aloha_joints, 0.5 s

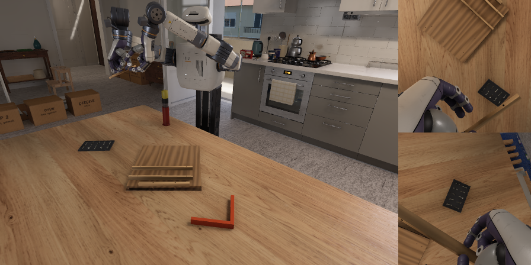R joints 112 19 -87 62 97 -107 118, 629 -90 362, -7 53 -85, 27 -81 -53, 4, tips 18 33 106, 18 60 107, 7 45 63, -10 43 56, -22 42 51. L joints 105 8 -68 50 98 -98 152, 661 -34 407, 22 -84 -50, 13 -48 87, 26, tips 15 -26 125, 24 -67 125, 6 -67 125, -10 -40 66, -21 -39 59. Torso joints 615. Base. Camera 1431 634 564, -82 -38 -43, -42 91 1
[1.825, 0.142, -1.186, 0.871, 1.704, -1.705, 2.657, 0.27, 0.015, -0.026, 0.125, 0.024, -0.067, 0.125, 0.006, -0.067, 0.125, -0.010, -0.040, 0.066, -0.021, -0.039, 0.059, 1.948, 0.327, -1.523, 1.074, 1.687, -1.860, 2.061, 0.04, 0.018, 0.033, 0.106, 0.018, 0.060, 0.107, 0.007, 0.045, 0.063, -0.010, 0.043, 0.056, -0.022, 0.042, 0.051, 0.615, 0.000, 0.000, 0.000]

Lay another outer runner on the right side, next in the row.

[1.827, 0.123, -1.188, 0.848, 1.700, -1.699, 2.654, 0.27, 0.015, -0.026, 0.125, 0.024, -0.067, 0.125, 0.006, -0.067, 0.125, -0.010, -0.040, 0.066, -0.021, -0.039, 0.059, 1.992, 0.304, -1.577, 1.054, 1.726, -1.867, 2.109, 0.00, 0.018, 0.040, 0.103, 0.019, 0.055, 0.104, 0.007, 0.045, 0.062, -0.011, 0.043, 0.056, -0.022, 0.042, 0.051, 0.613, 0.000, 0.000, 0.000]
